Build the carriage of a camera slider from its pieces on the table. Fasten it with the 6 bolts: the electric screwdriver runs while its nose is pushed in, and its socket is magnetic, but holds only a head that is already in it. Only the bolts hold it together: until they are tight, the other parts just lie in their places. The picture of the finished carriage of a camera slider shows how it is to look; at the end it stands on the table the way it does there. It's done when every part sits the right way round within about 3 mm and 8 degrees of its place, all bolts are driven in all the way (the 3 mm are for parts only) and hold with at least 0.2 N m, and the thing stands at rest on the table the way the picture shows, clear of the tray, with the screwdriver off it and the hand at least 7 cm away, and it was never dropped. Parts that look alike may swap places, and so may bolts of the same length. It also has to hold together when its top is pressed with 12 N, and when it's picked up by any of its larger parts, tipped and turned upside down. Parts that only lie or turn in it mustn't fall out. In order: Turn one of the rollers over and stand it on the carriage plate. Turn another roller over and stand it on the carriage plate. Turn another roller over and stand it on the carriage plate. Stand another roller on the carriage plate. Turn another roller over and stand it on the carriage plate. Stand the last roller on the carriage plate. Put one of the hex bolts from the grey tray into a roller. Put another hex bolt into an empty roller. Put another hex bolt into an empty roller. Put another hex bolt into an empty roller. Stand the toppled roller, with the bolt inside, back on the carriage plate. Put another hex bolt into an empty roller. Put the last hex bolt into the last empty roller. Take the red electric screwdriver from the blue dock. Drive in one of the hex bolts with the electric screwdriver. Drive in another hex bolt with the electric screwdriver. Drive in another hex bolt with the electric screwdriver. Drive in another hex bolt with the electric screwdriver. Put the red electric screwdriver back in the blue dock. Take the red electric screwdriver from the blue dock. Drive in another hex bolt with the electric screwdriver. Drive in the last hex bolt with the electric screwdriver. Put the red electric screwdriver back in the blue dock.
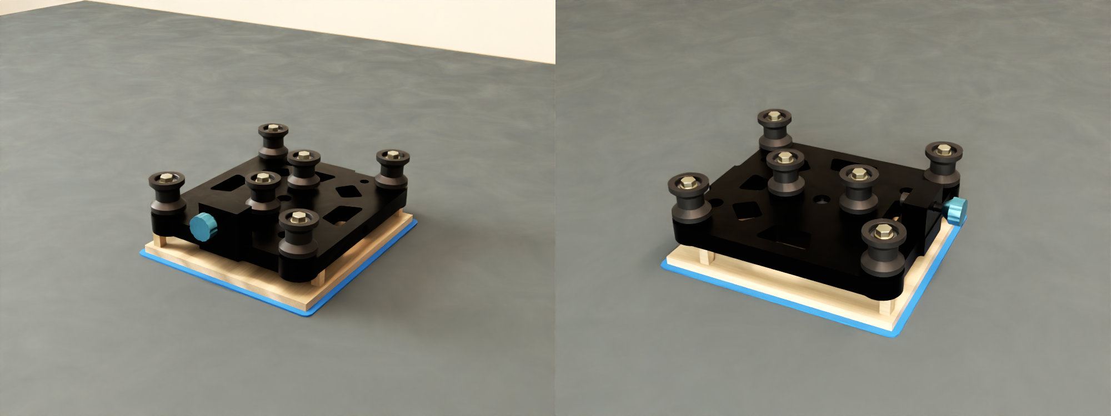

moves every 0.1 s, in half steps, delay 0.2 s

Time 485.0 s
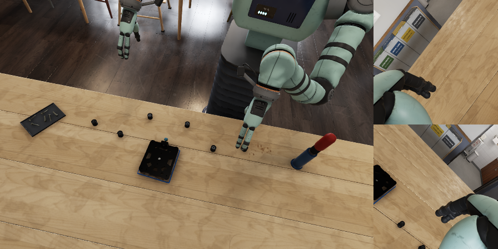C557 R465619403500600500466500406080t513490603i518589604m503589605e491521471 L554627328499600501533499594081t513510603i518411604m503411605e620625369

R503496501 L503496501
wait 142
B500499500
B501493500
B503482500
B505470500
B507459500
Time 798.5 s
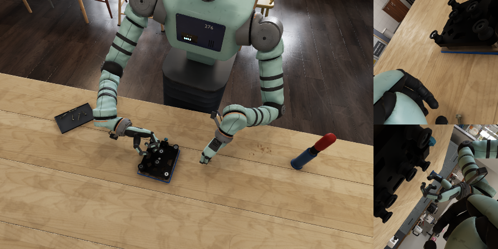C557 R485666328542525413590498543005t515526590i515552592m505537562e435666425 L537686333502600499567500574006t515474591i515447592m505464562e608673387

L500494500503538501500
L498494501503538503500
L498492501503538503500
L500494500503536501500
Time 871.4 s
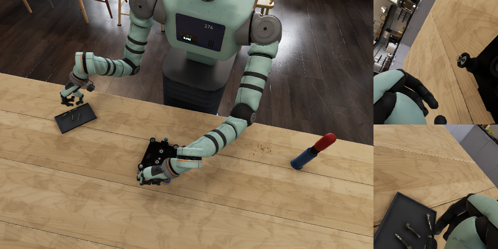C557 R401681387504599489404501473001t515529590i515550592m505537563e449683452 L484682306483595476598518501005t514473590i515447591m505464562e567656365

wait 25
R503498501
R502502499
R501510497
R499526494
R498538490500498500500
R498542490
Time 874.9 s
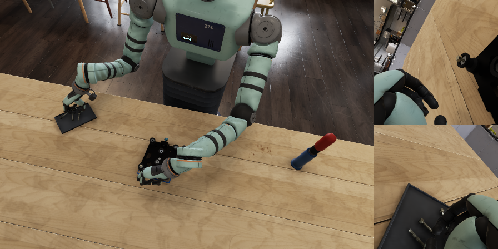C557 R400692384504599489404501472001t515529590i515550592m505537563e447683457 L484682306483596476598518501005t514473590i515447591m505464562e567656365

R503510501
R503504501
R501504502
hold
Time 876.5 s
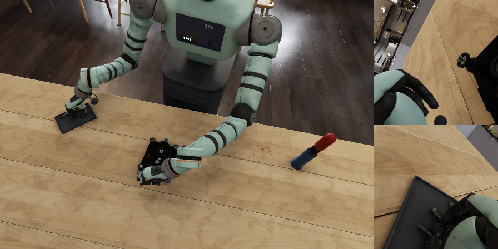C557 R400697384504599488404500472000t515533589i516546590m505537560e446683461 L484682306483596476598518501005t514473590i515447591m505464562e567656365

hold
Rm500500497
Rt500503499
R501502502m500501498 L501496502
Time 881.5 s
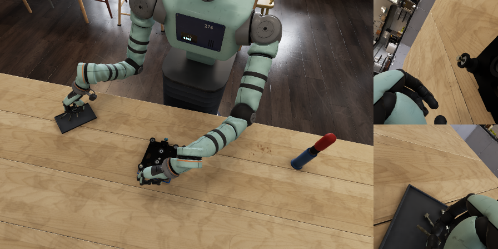C557 R400691384504599488404501472000t515534590i516545591m506537555e452684454 L484682306483595476598518501005t514473590i515447591m505464562e567656365

hold
hold
hold
hold
hold
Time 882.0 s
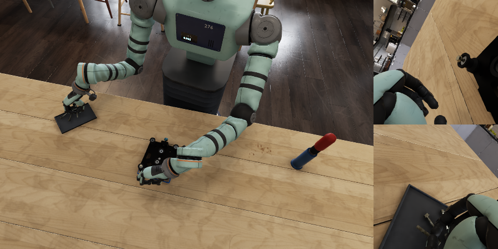C557 R400691384504599488404501472000t515534590i516545591m506537555e452684454 L484682306483595476598518501005t514473590i515447591m505464562e567656365

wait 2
R503494501 L506494504
R503490501 L513490505498502501500
R506486499500496500500 L529480512496506500500
R510482498503490501500t500502499 L547474519496510500500
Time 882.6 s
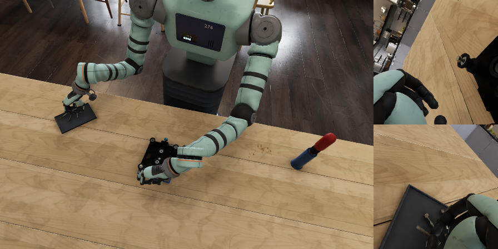C557 R400691384504599488404501472000t515534590i516545591m506537555e452684454 L484681306483595476598518501005t514473590i515447591m505464562e567657365

R517480495505482502500e488496498 L565474529489510500500
R525482492505474502500 L576480541486510502500
R528486490505468502500 L581494552484508503500
R530488489505466502500 L578510556481506502500
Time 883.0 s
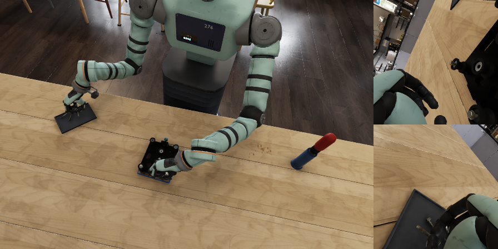C557 R402688383504599491407501464000t515534590i516545591m506537555e451684453 L493677310481594472598518495005t514473590i515447591m505464562e577660367

R530490489506466504500 L567518550481506502500
R530492489506466504500 L554520540483506501500e552532552
R532492488504464505500 L537516526489504500500
R532492488504464505500 L519510514496502500500
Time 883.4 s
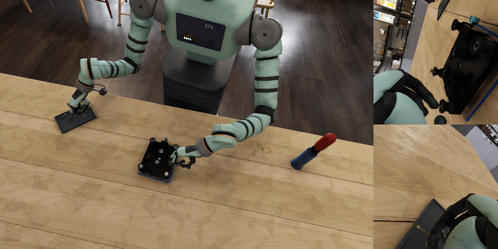C557 R408686381503600496418501443000t515534590i516545591m506537555e449683454 L509678321478589460597518487005t514473590i515447591m505464562e595669377

R530492489504464505500 L509502505
R530492489504466505500 L503500503500500500500
R533492490504466505500 L501498502
R533490490504464505500
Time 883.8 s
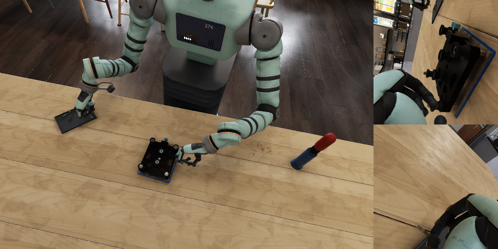C557 R415685378500600501437500423000t515534590i516545591m506537555e446682455 L514681324477586455597518484005t514473590i515447591m505464562e600672382

R530490489502464506500
R530492489502466506500
R533492490502466506500
R535492490502464506500
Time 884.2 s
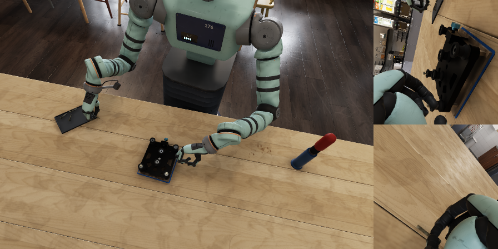C557 R422683375495600503460500409000t515534590i516545591m506537555e444681456 L514681324477586455597518484005t514473590i515447591m505464562e600672382

R534492488501464506500
R532492488501464506500
R530492489501464506500
R530492489499466507500
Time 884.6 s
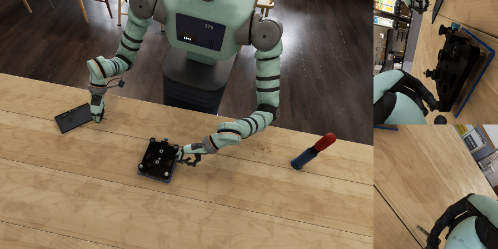C557 R430682372488599502489501401000t515534590i516545591m506537555e440680455 L514681324477586455597518484005t514473590i515447591m505464562e600672382

R531490491498466505500
R533490490498464505500
R533492490499464507500
R533492490499464507500
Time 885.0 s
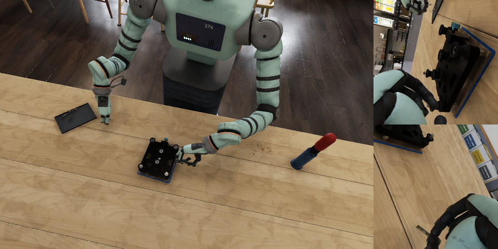C557 R436681369483599498512500401000t515534590i516545591m506537555e437678454 L514681324477586455597518484005t514473590i515447591m505464562e600672382

R532492488498466505500
R532492488496466506500
R533492490496464506500
R533492490496464506500e497496484
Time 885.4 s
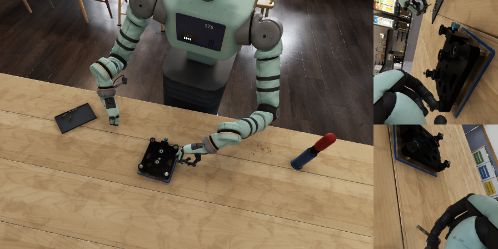C557 R444680366479597491541501409000t515534590i516545591m506537555e435677452 L514681324477586455597518484005t514473590i515447591m505464562e600672382

R535492490494466507500
R537492489492468508500
R540490487489470511500
R545488487486472513500
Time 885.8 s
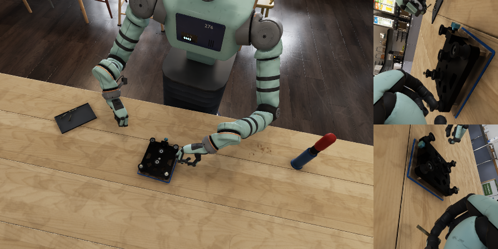C557 R450679364477596483561501421000t515534590i516545591m506537555e434676449 L514681324477586455597518484005t514473590i515447591m505464562e600672382

R548488486482476514500e525512487
R550490485478478516500
R555490485477478517500
R554488484477480517500
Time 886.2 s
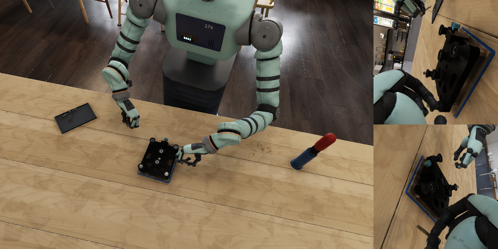C557 R461677359472590466578500437000t515534590i516545591m506537555e437676446 L514681324477586455597518484005t514473590i515447591m505464562e600672382

R552490484476482515500
R552490484475480513500e527512502
R548490486475480513500
R546490485474482511500
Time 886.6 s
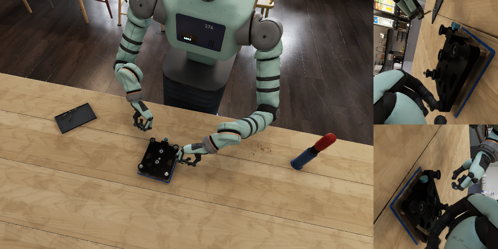C557 R473675355469578446587500450000t515534590i516545591m506537555e442679445 L514681324477586455597518484005t514473590i515447591m505464562e600672382

R544492486476484510500
R540492487478484509500
R539492490479484507500
R537494491481486506500
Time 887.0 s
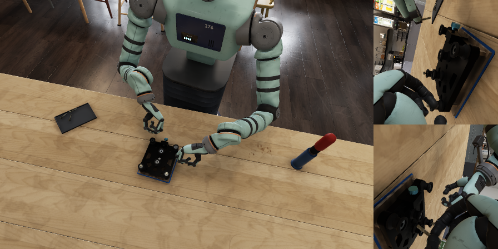C557 R482673351470566431592500460000t515534590i516545591m506537555e446680445 L514681324477586455597518484005t514473590i515447591m505464562e600672382

R534494492483486505500
R531492491482486503500
R531494491482488503500
R531494491484488503500
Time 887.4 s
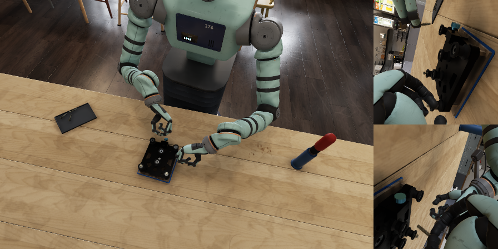C557 R491672348476552418596500472000t515534590i516545591m506537555e447681445 L514681324477586455597518484005t514473590i515447591m505464562e600672382

R527494493484488503500
R524496494486490504500e504500498
R524496494486492502500
R524494494486490502500
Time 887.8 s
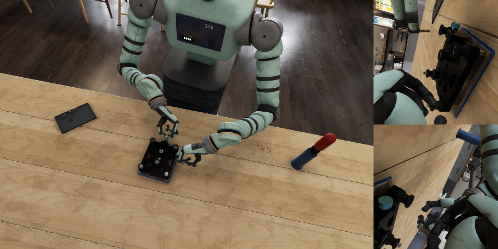C557 R498671345482541411598499481000t515534590i516545591m506537555e447681444 L514681324477586455597518484005t514473590i515447591m505464562e600672382

R522498495487490501500
R519500494489492500500
R517502495490492502500
R516504497490494502500
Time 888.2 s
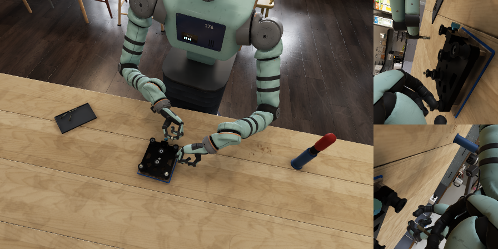C557 R503670344488532406599499487000t515534590i516545591m506537555e447680444 L514681324477586455597518484005t514473590i515447591m505464562e600672382

R513510499491496499500
R508516499494496501500
R504518500
R501518502
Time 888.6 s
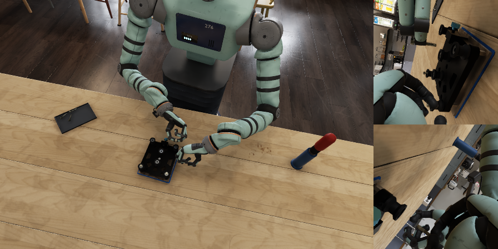C557 R506672342492525404600499491000t515534590i516545591m506537555e447680443 L514681324477586455597518484005t514473590i515447591m505464562e600672382

R501510502
R501504502
hold
hold
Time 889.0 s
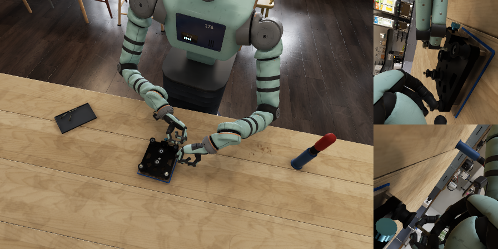C557 R507676342492525403600499492000t515534590i516545591m506537555e447680444 L514681324477586455597518484005t514473590i515447591m505464562e600672382

R499498503
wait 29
R501498502
R499502503
R499504503t501501500
R499502503
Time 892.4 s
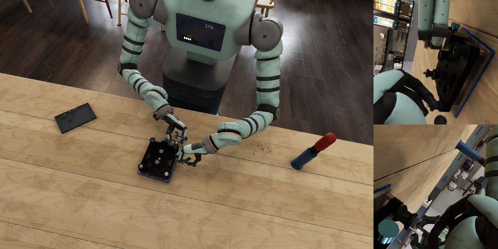C557 R507676342492525403600499492000t515534590i516545591m506537555e447680444 L514681324477586455597518484005t514473590i515447591m505464562e600672382

R501500502
hold
hold
hold
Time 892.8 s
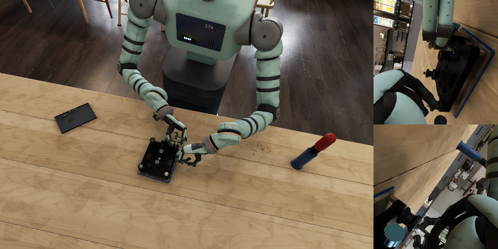C557 R507677342492525403600499492000t516534590i516545591m506537555e447680445 L514681324477586455597518484005t514473590i515447591m505464562e600672382

hold
R499498503
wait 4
Rt500501500
hold
hold
hold
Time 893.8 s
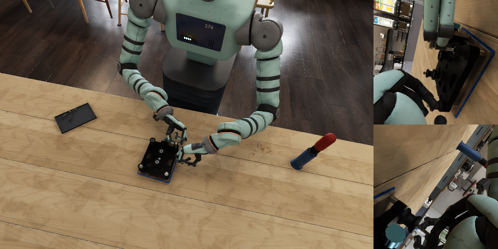C557 R506678342492525403600499492000t516534590i516545591m506537555e447680445 L514681324477586455597518484005t514473590i515447591m505464562e600672382

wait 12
R499498503
R499500503t499502499
R499502503
R501504502
R501504502
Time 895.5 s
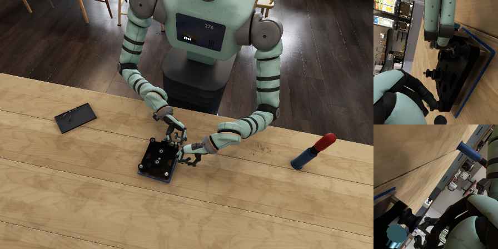C557 R506678343492525403600499492000t516534590i516545591m506537555e446680445 L514681324477586455597518484005t514473590i515447591m505464562e600672382

Rt500501500
hold
hold
hold
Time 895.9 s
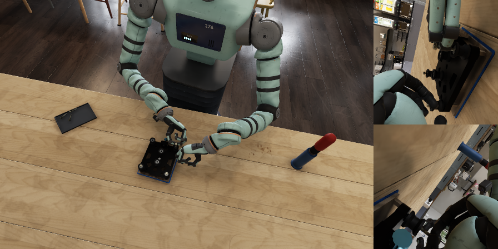C557 R506679343492525403600499492000t515534590i516545591m506537555e446681445 L514681324477586455597518484005t514473590i515447591m505464562e600672382

hold
hold
hold
hold
R499500503
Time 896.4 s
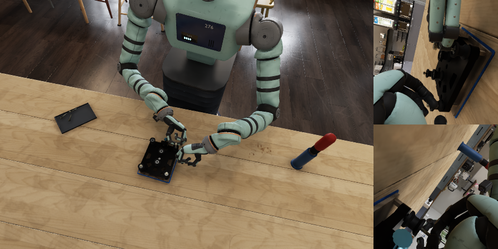C557 R506679343492525403600499492000t515534590i516545591m506537555e446681445 L514681324477586455597518484005t514473590i515447591m505464562e600672382

R499502503
R501504502
R501504502
R501504502
R501504502
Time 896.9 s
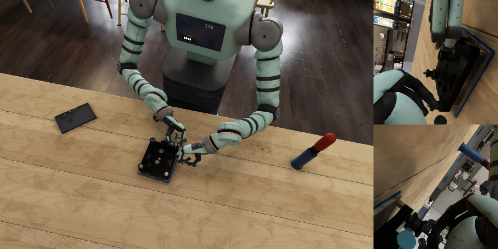C557 R506680343492525403600499492000t515534590i516545591m506537555e446681446 L514681324477586455597518484005t514473590i515447591m505464562e600672382

R501502502
R501500502
hold
hold
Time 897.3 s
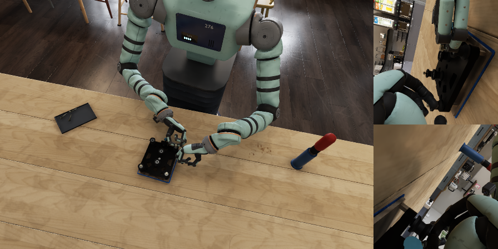C557 R506681343492525403600499492000t515534590i516545591m506537555e446681446 L514681324477586455597518484005t514473590i515447591m505464562e600672382

hold
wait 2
Ri500498499
hold
Ri500499500
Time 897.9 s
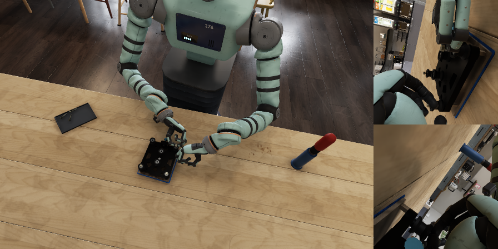C557 R506682343492525403600499492000t515534590i516545591m506537555e446681446 L514681324477586455597518484005t514473590i515447591m505464562e600672382

Rt500500499i501500500
Rt500499500i500501500
hold
hold
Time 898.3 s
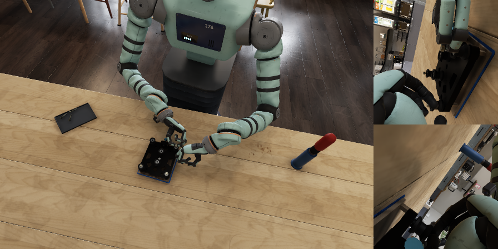C557 R506682343492525403600499492000t515534590i516545591m506537555e446681446 L514681324477586455597518484005t514473590i515447591m505464562e600672382

Rt500499500i500501500m500500503
Rt500497500i500503500m500500505
Ri499503500m500500505
Ri499502501m500500504
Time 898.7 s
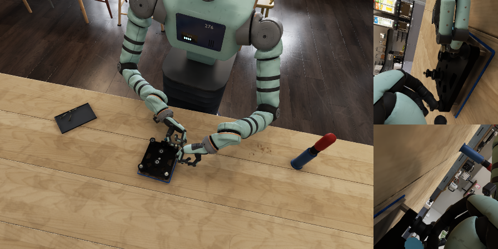C557 R506682343492525403600499492000t515533590i516546591m506537556e446681446 L514681324477586455597518484005t514473590i515447591m505464562e600672382

hold
hold
Rt500499500
hold
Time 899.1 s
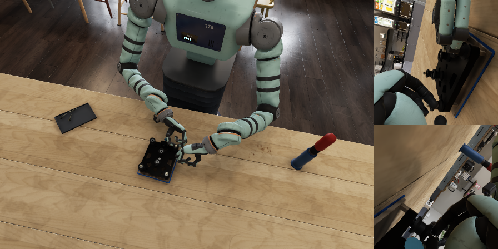C557 R506682343492525403600499492000t515531590i515549592m506537562e446681446 L514681324477586455597518484005t514473590i515447591m505464562e600672382

hold
Rt500498501i500502500
hold
hold
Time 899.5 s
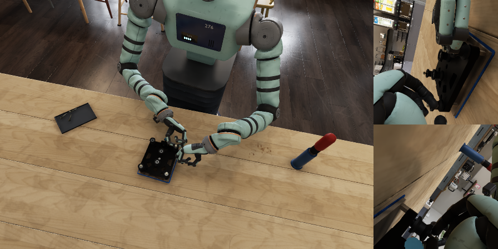C557 R506682343492525403600499492000t515530590i515549592m506537562e446681446 L514681324477586455597518484005t514473590i515447591m505464562e600672382

Rt500499500
Rt500498500i500502500
hold
hold
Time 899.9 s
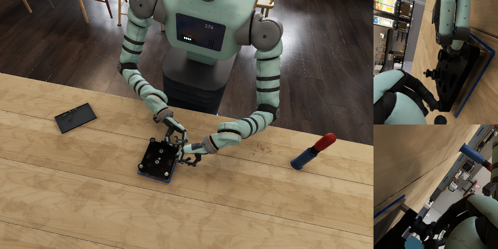C557 R506682343492525403600499492003t515528591i515551592m506537562e446681446 L514681324477586455597518484005t514473590i515447591m505464562e600672382

hold
hold
hold
hold
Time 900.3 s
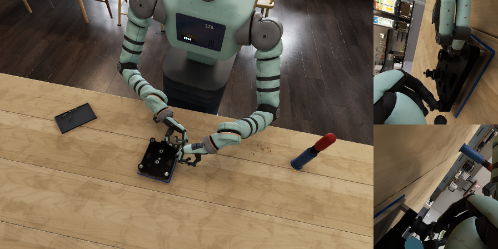C557 R506682343492525403600499492005t515527591i515553592m506537562e446681446 L514681324477586455597518484005t514473590i515447591m505464562e600672382

R499494503
R499490503
R501482502
R501474502
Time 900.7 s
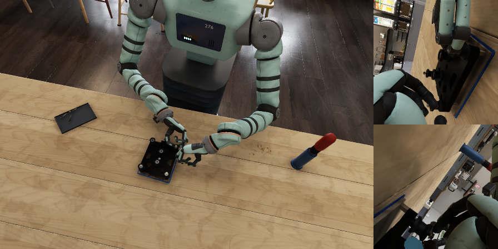C557 R506682343492525403600499492005t515527591i515553592m506537562e446681446 L514681324477586455597518484005t514473590i515447591m505464562e600672382

R501468502
R499470503e501500491
R499476503
R500486500
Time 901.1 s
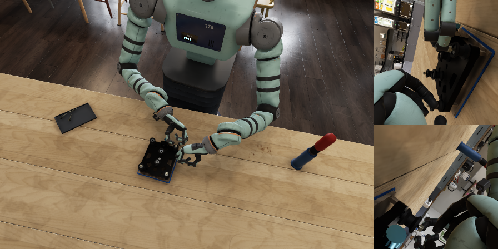C557 R506677343492525403600499492005t515527591i515553592m506537562e446680445 L514681324477586455597518484005t514473590i515447591m505464562e600672382

R501492502
hold
hold
hold
